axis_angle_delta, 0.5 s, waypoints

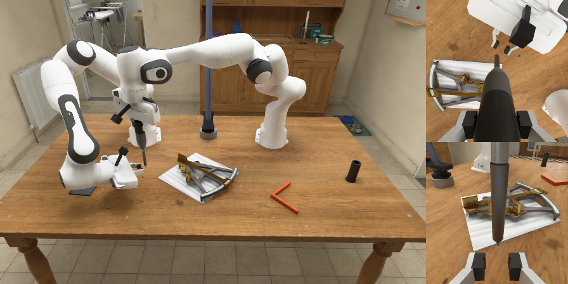R 482 -274 126, -49 85 -18, 87 50 0, 22. L 473 -251 322, 0 0 -100, -55 -84 0, 37. Camera 1387 28 822, -85 0 -53, -1 100 1

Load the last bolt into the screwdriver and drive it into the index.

right position: 1.6 -8.0 7.7; rotation: -0.87 -0.50 -0.01 30.1
left position: -8.9 6.1 -1.0; rotation: -0.04 -0.07 -1.00 14.5; gripper: 2.7
